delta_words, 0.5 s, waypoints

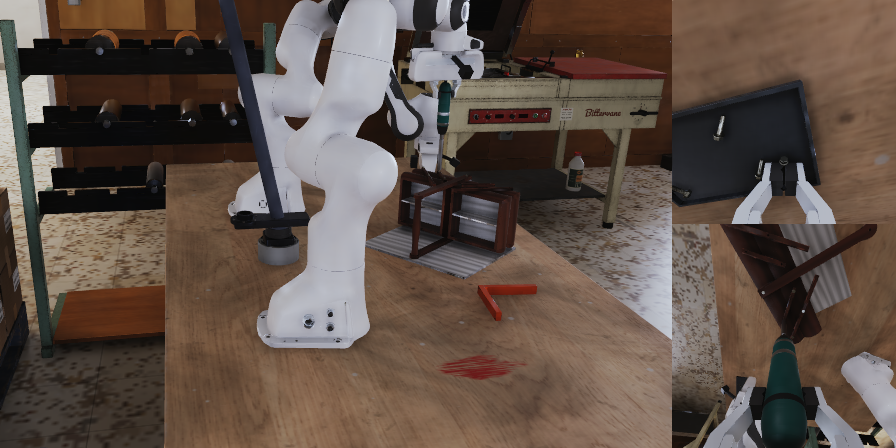R 288 297 1818, 1 100 0, -93 1 -37, 31. L 315 659 2247, 0 100 0, -4 0 -100, 2. Camera 674, 1 34 94, 100 -3 0

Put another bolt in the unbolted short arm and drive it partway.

R right 1 cw 23 tipleft 1 close 30 L right 0 tipaway 0 close 2
